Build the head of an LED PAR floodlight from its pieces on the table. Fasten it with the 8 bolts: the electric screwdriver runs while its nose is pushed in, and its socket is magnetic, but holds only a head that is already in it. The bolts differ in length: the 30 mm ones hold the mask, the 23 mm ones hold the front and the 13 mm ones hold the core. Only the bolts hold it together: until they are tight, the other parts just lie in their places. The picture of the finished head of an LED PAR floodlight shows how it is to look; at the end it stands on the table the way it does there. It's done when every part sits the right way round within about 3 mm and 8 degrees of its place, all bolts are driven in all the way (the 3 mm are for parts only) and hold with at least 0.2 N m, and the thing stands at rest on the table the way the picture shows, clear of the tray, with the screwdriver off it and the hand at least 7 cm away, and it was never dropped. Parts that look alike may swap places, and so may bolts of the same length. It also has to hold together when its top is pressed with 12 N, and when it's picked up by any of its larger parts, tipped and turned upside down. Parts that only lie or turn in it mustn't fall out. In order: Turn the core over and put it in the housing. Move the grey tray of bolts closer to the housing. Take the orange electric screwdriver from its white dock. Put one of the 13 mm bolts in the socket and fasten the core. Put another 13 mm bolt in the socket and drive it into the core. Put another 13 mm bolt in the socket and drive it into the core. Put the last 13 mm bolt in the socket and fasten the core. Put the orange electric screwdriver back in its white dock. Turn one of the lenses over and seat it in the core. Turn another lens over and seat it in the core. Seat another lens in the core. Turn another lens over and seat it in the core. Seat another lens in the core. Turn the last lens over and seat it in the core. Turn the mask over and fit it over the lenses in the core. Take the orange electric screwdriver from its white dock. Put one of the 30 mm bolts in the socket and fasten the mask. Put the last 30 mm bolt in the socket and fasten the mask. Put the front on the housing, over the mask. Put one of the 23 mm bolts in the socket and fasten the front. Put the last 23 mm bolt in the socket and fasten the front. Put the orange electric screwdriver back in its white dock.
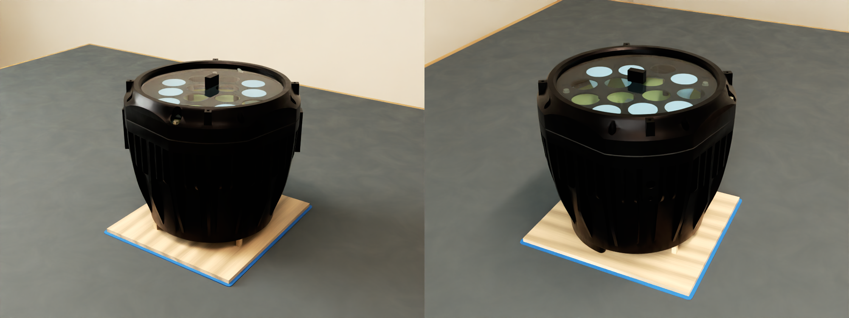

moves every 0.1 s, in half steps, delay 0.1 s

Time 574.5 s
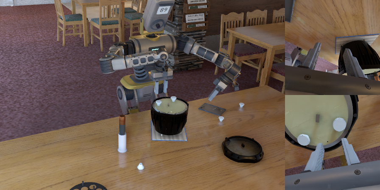C526 R533693658501600500406501465038e462652656 L608713680449586496473480406050e638679753

L567570490496528444500
L561566489497524451500e495492485
L552560492498520457500
L540550493498516467500
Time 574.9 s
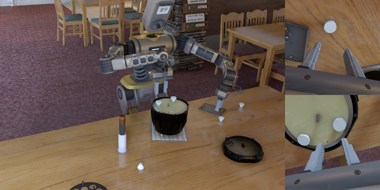C526 R533693658501600500407501465038e462652656 L623730677489599501448495415050e636677749

L527544495498512479500
L515530497498506489500
L504518499
L500506500500500498500
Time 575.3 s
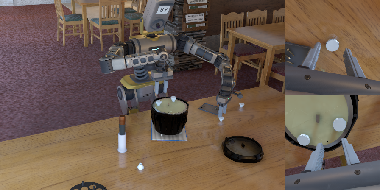C526 R533693658501600500407501465038e462652656 L627736677499600500443500418050e635679748

hold
L500500500
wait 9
L500502500
L500508500
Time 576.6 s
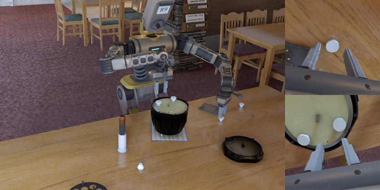C526 R533693658501600500406501465038e462652656 L627737677500600500443500418050e635679748

L500514500500500500494
L500522500
L500526502
L498520500
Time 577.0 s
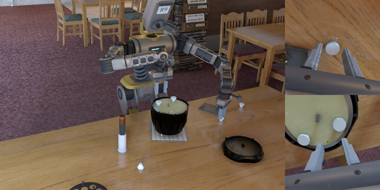C526 R533693658501600500406501465038e462652656 L627741677500600501443500418044e635681748

L498512500
hold
hold
hold
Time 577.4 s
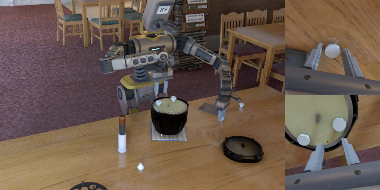C526 R533693658501600500407501465038e462652656 L627743677500600500443500418044e634682748

hold
L500500500500500500491
hold
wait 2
L500500500500500500497
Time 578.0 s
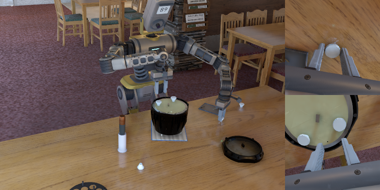C526 R533693658501600500406501465038e462652656 L627743677500600500443500418035e634682748

hold
L500500500500500500490
L500500500500500500490
L500500500500500500490
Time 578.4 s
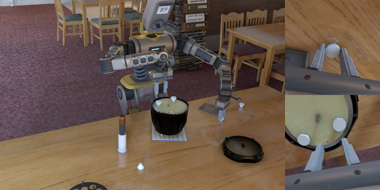C526 R533693658501600500406501465038e462652656 L627743677500600500443500418031e634682748

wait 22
R498500500 L500498500
R492498499500498500500 L500494500
R482498497 L498486500
R468496496500494500500 L498476500
R454494493500492500500 L496464499
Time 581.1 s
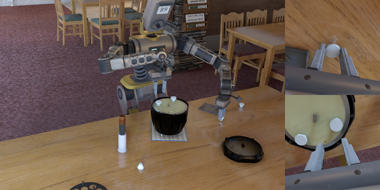C526 R530692657501600500407501463038e460652657 L626741677500600500443500418031e635681748

R437492488500488500500 L493448497
R425490486500486500500 L485434495500502500500
R419488487500486500500 L473426491500506500500e505468487
R421488489500486502500 L463422489500508500500
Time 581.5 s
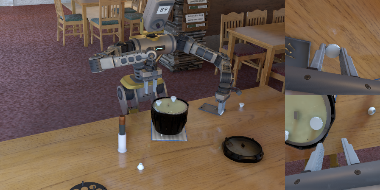C526 R514690655501600500411501454038e444653662 L623727676500600500442500419031e636676747

R430490491500488502500 L454420487500508500500
R443492491500490500500 L446418484500510500500
R458496494500494500500 L439424480502510500500
R474498495500496502500 L433430477502512500500e476456455
